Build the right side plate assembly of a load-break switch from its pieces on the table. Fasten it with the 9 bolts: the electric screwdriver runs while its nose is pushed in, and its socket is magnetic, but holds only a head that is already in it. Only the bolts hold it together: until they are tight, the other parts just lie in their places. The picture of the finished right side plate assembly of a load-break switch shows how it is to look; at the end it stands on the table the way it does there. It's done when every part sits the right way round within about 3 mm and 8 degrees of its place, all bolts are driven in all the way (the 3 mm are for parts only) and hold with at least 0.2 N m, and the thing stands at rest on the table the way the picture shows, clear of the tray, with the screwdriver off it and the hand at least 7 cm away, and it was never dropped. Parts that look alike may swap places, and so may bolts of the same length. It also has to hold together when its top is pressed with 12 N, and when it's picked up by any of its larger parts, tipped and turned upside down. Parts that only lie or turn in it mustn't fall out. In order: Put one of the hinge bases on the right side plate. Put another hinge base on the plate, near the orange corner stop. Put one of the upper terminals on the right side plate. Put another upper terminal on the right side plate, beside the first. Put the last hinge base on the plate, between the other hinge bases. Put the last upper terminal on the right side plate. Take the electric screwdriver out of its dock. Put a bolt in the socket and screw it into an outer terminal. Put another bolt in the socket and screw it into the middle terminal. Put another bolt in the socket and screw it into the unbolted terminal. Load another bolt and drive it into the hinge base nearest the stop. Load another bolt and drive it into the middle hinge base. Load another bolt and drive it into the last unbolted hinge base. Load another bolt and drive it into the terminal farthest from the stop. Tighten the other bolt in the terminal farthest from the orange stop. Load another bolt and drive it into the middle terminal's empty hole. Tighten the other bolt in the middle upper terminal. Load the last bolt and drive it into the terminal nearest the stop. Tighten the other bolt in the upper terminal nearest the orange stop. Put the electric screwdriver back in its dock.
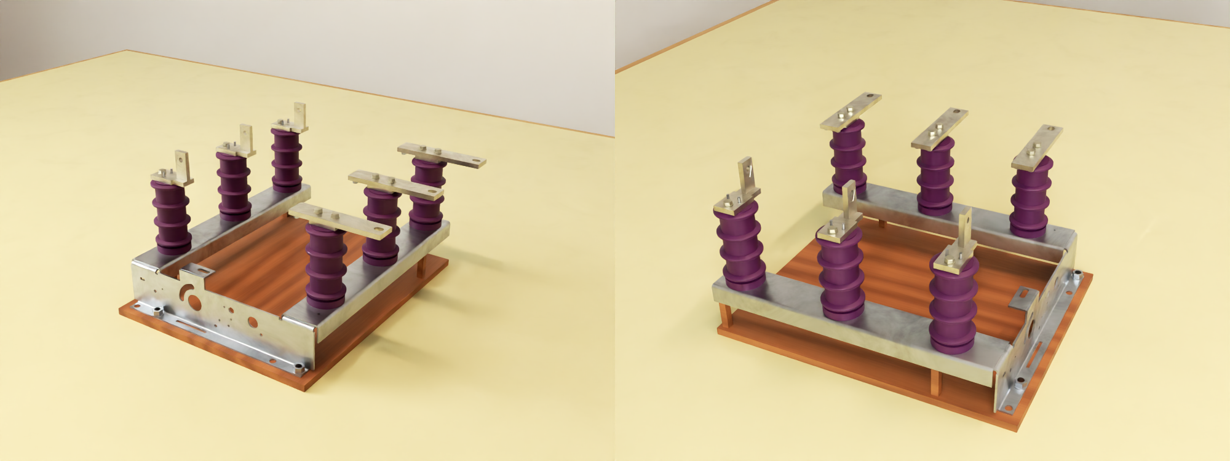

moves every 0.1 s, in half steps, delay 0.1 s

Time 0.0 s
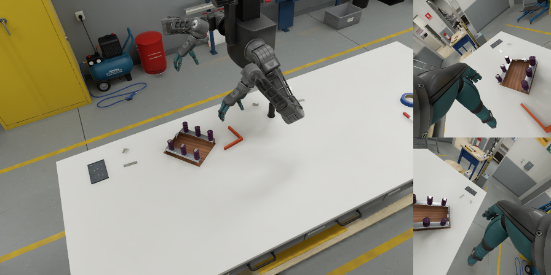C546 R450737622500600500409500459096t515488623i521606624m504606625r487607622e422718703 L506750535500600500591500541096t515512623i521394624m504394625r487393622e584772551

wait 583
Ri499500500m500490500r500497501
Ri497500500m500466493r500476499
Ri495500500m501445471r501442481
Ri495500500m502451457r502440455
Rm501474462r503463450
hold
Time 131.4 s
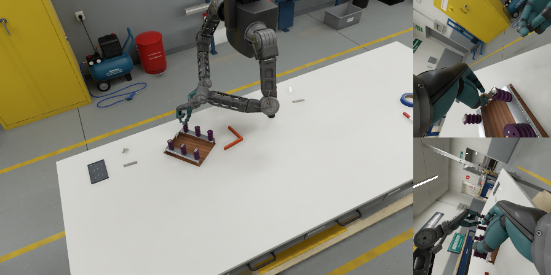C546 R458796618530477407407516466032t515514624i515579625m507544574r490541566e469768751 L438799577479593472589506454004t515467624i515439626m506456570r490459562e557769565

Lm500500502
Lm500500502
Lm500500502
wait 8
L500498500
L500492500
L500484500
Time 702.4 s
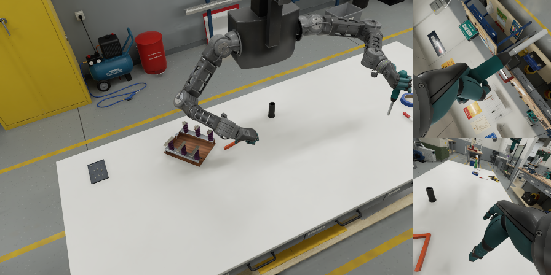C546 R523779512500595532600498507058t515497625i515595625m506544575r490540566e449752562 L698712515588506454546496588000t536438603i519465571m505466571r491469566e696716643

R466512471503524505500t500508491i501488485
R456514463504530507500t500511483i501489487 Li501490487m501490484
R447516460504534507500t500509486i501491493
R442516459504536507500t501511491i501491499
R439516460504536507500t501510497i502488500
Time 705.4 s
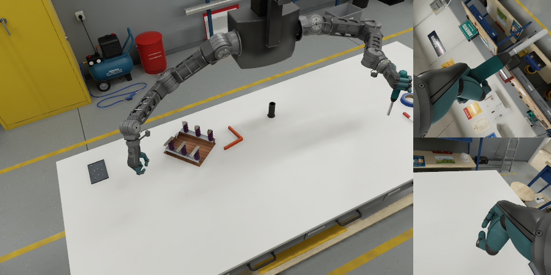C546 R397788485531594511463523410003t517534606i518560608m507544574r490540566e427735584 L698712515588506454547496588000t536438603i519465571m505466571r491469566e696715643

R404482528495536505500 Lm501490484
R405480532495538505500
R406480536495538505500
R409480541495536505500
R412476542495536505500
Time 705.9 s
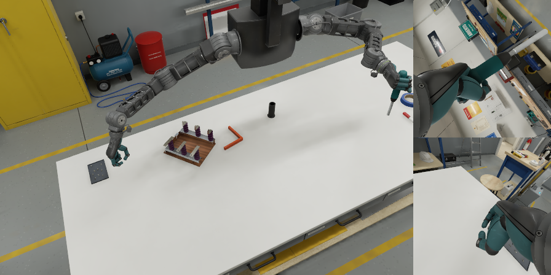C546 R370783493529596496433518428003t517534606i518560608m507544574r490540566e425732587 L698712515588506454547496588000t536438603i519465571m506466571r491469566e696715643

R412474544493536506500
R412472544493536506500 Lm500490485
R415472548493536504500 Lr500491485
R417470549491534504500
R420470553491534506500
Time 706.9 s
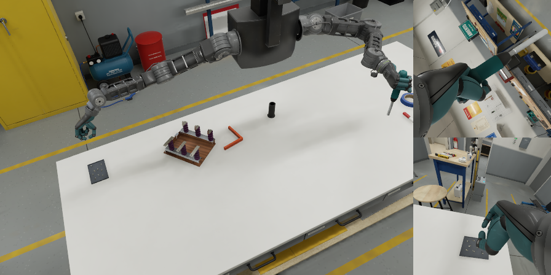C546 R325767521509594467401504484003t517534606i518560608m507544574r490540566e421724590 L698712515588506454547496588000t536438603i519465571m506466571r491469566e696715643

R461482534495520503500
R474488521497512503500
R488494509499506502500
hold
R500502500500502500500
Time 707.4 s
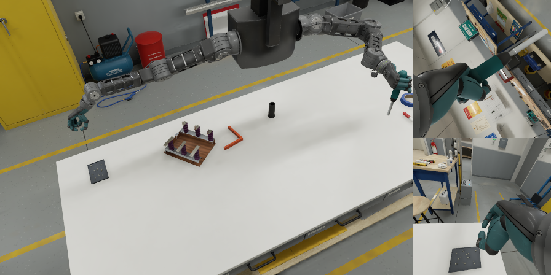C546 R315762529500592461400501500003t517534606i518560608m507544574r490540566e420721589 L698712515588506454547496588000t536438603i519465571m505466571r491469566e696715643

hold
hold
Lm500490485
R502500500
hold
Li502490488
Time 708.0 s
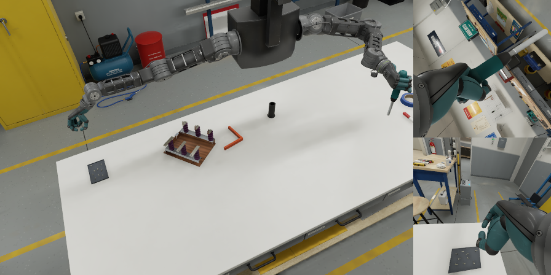C546 R315763529500592461400501501003t517534606i518560608m507544574r490540566e420721589 L698712515588506454546496588000t536438603i519465571m505466571r491469566e696715643

Lr499491484
hold
R500504500 L500504500
R500514500e498510507 L500512500e500516500
R500524500e498522507 L500522500e500528500
R500530500e499532502 L500530500e500536500
R501536498e500538500 L502534500m501490485e500538500
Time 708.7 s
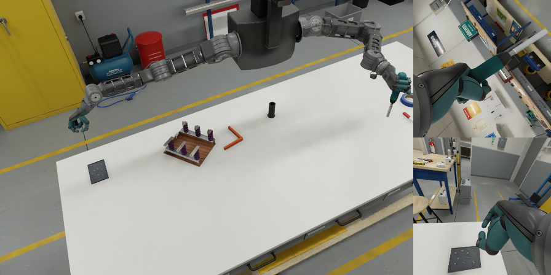C546 R315766529500592461400501501003t517534606i518560608m507544574r490540566e420724590 L698715515588506454547496588000t536438603i520465571m505466571r491469566e696718643

R502548500e500548500 L502546500e500546500
R500556500e500556500 L500552500e500554500
R500560500e498562500 L500558500i501490487r500491485e502562500
R500564498e499568502 L500564500e502566500
R500570498e497576503 L500568500m500490485e504570499
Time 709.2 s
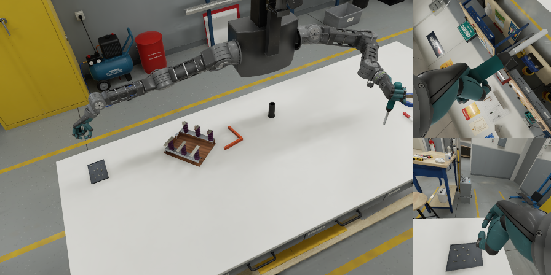C546 R315779529500592461400500501003t517534606i518560608m507544574r490540566e420737590 L698729515588506454547496588000t536438603i520465571m506466571r491469566e695732643

R500574500e493582506 L500572500e506574499
R498574500e490586509 L502572500e510576498
R498574499e488590509 L502572500e514576497
R497574497e484594510 L500572500e516576496
R495572497e481596513 L500570502m499490485e519576495
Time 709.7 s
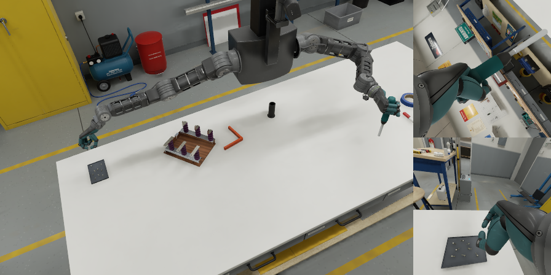C546 R315799529499592461400499501003t517534606i518560608m507544574r490540566e422754589 L698749515589506454546496589000t536438603i520465571m506466571r491469566e693751644

R495566497e477598516 L500568502e523574494
R493562498e476600518 L500562500e527572491
R493558498e474598519 L500554500r499490485e531568490
R493552496e472594519 L500548500e533562492
R493544496e470588522 L500542502e535554491
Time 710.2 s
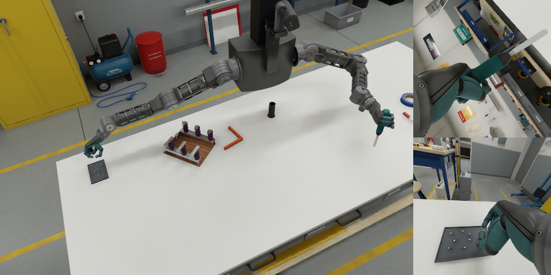C546 R316817529498592460400498501003t517534606i518560608m507544574r490540566e424769588 L698767515589506454546496589000t536438603i520465571m505466571r491469566e692769644

R493536496e470582522 L500534502e535546491
R493526496e470572522 L500524502e535538491
R493516496e472558519 L500516500m500490485e533528490
Re475544516 Lr499490486e529516491
R495500495501498496500e477532516 Le525508494
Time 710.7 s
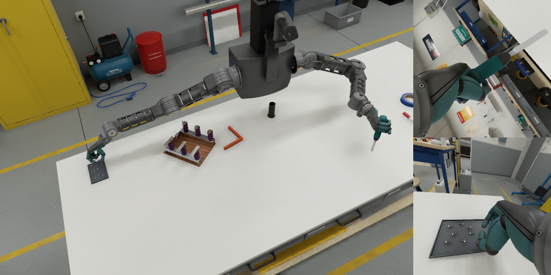C546 R315826529498592461400499501003t517534606i518560608m507544574r490540566e423780588 L698775515589506454546496589000t536438603i520465571m505466571r491469566e693778644

Re482524513 Li501489488e519504495
Re488516509
Le508500498
hold
hold
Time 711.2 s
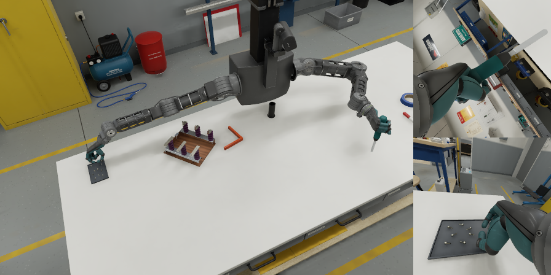C546 R315826529500592461400501501003t517534606i518560608m507544574r490540566e420784590 L698776515588506454547496588000t536438603i519465572m505466571r491469566e696780643

hold
hold
Li501490487
hold
Lm501490485
hold
Lr500491485
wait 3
Lm500490485
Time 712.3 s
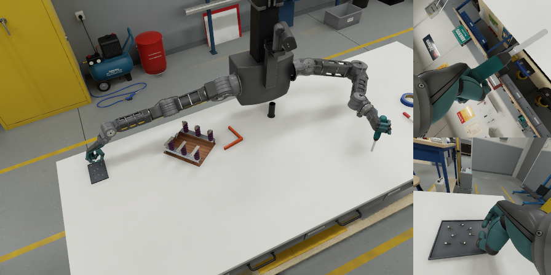C546 R315826529500592461400501501003t517534606i518560608m507544574r490540566e420784590 L698775515588506454546496588000t536438603i519465571m505466571r491469566e696779643

hold
hold
hold
hold
hold
Lm499490485
hold
hold
hold
hold
hold
hold
hold
Lm500490485
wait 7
Lm501490485
Re503506495 Lr499491485
Re507514488 Li502490487
Re508518482
Re509518479
R500500500e511514477
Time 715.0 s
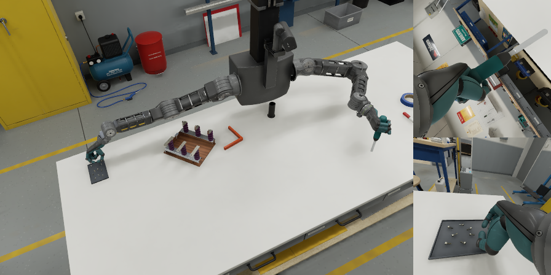C546 R315826528500592461400501500003t517534606i518560608m507544574r490540566e421787588 L698775515588506454546496588000t536438603i520465571m506466571r491469566e696779643

Re510512475 Lm500490485
Re510510475 Li501490487
Re510510475 L502500500
Re510506473
Re510504473
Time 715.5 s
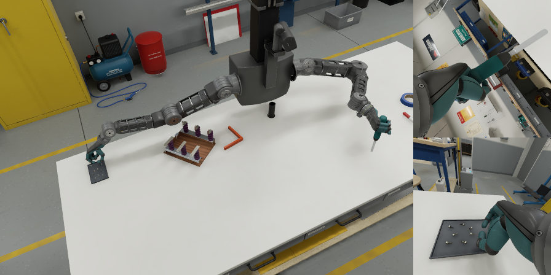C546 R315826528501592461400501500003t517534606i518560608m507544574r490540566e424790581 L698775515588506454546496588000t536438603i520465571m506466571r491469566e696779643

Re510500473 Lm499490485
Re509498471
Re509496471
Re508494473
Re508492473
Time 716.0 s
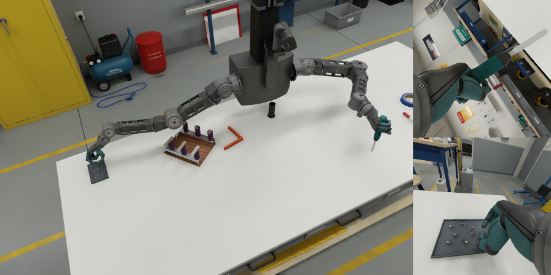C546 R315826528501592461400501500003t517534606i518560608m507544574r490540566e426790573 L698776515589506454546496588000t536438603i520465571m505466571r491469566e696779643

Re508490473
Re506488476
Re506484476
Re506482476 Lm500490485
Re505480478
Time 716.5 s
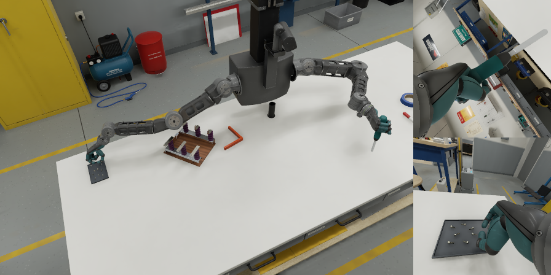C546 R315826527501592461400501499003t517534606i518560608m507544574r490540566e428787566 L698775515589506454546496588000t536438603i520465571m505466571r491469566e696779643

Re503480481
Re504478483
Re502476485
Re502476485
Re501476487 Lr500490485
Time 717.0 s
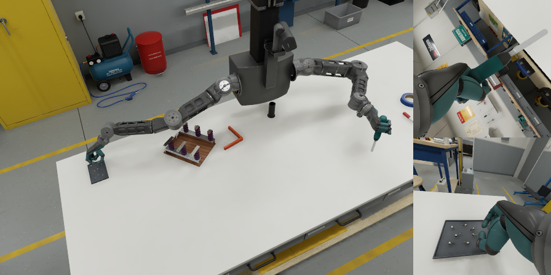C546 R315825527501592461400500499003t517534606i518560608m507544574r490540566e429781561 L698775515588506454546496588000t536438603i520465571m505466571r491469566e696779643

Re501474489
Re500472492
Re499474494 Lm501490485
Re499472496
Re497472497
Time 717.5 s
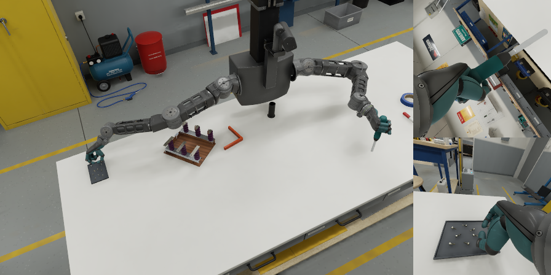C546 R315825526500592461400500499003t517534606i518560608m507544574r490540566e429774558 L698775515588506454546496588000t536438603i520465571m506466571r491469566e696779643

hold
Re500490500
Lm500490485
hold
hold
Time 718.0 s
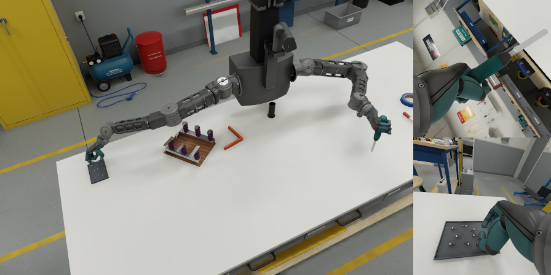C546 R315825526500592461400500499003t517534606i518560608m507544574r490540566e428769558 L698775515588506454546496588000t536438603i520465571m506466571r491469566e696779643

hold
hold
Lm499490485
hold
hold
hold
hold
Lr499491485
hold
hold
Lm500490485
hold
hold
hold
hold
hold
hold
hold
hold
Li501490487
Lm501490485
hold
hold
hold
hold
hold
Lm500490485
hold
hold
hold
hold
hold
hold
Lm499490485
Lr500490486
hold
hold
hold
hold
hold
Lm500490485
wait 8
Lr499491485
hold
Lm501490485
hold
hold
hold
hold
hold
Lm500490485
hold
hold
hold
hold
hold
hold
Lm499490485
hold
hold
hold
hold
hold
hold
Lm500490485
hold
hold
Lr500490486
hold
hold
hold
hold
Lm501490485
R501504498498502499500
R503510495495504497500
R502520493491506498500
R502528491489508497500
